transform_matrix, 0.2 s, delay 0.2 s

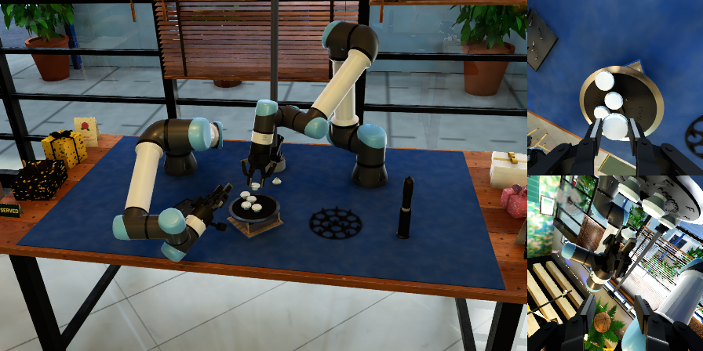R 534 -81 954, -85 40 34, -52 -71 -47, 53. L 400 7 920, 23 -14 -96, -37 90 -22, 35. Camera 2000 385 1867, -85 -19 -49, -19 98 -4
right matrix: -0.058 -0.522 -0.851 0.534 0.581 -0.711 0.396 -0.081 -0.812 -0.472 0.344 0.954; gripper: 0.053
left matrix: -0.899 -0.374 0.226 0.400 -0.410 0.901 -0.142 0.007 -0.150 -0.221 -0.964 0.920; gripper: 0.035

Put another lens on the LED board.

right matrix: -0.057 -0.522 -0.851 0.534 0.581 -0.711 0.396 -0.081 -0.812 -0.472 0.344 0.954
left matrix: -0.935 -0.355 0.012 0.376 -0.355 0.935 -0.011 0.038 -0.007 -0.015 -1.000 0.885; gripper: 0.020
